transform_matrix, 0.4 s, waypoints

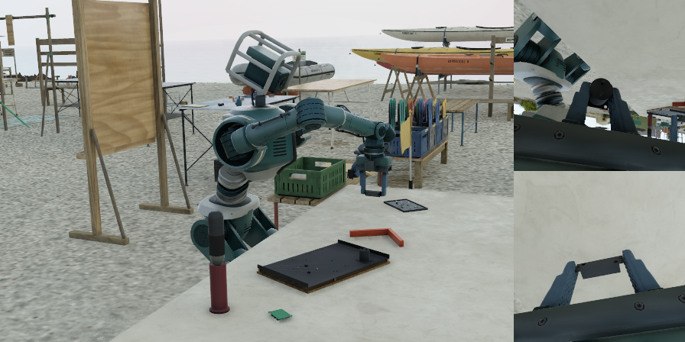R 453 -12 856, 0 0 -100, 100 -7 0, 62. L 304 241 860, -40 -63 -67, 84 -54 0, 26. Base. Camera 1067 -2100 1379, -44 87 -20, 90 45 -3
right matrix: 0.067 0.998 -0.002 0.453 0.998 -0.067 -0.003 -0.012 -0.003 -0.002 -1.000 0.856; gripper: 0.062
left matrix: 0.358 0.843 -0.402 0.304 0.561 -0.538 -0.629 0.241 -0.747 0.000 -0.665 0.860; gripper: 0.026
base: 0.000 0.000 0.000

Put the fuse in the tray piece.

right matrix: 0.072 0.997 -0.001 0.453 0.997 -0.072 -0.002 -0.012 -0.002 -0.001 -1.000 0.856; gripper: 0.052
left matrix: 0.358 0.843 -0.402 0.304 0.561 -0.539 -0.629 0.240 -0.746 -0.001 -0.665 0.860; gripper: 0.000
base: -0.004 -0.029 0.000
